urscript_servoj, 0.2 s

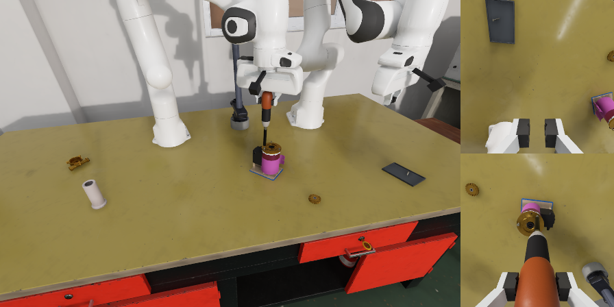R joints -80 8 126 129 -7 56 -89, 417 1 299, -1 0 -100, -64 -76 0, 35. L joints -15 -17 13 143 5 53 -163, 497 373 291, 1 0 -100, 38 -92 0, 14. Camera 1067 -222 563, -82 12 -56, 18 98 -4
servoj([-1.3949, 0.1372, 2.2056, 2.2517, -0.1282, 0.9757, -1.5550]) # right
rq_move(145) # right
servoj([-0.2665, -0.2908, 0.2321, 2.4914, 0.0832, 0.9329, -2.8398]) # left
rq_move(210) # left

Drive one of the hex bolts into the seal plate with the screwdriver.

servoj([-1.3211, 0.1314, 2.1353, 2.2569, -0.1336, 0.9634, -1.5476]) # right
rq_move(255) # right
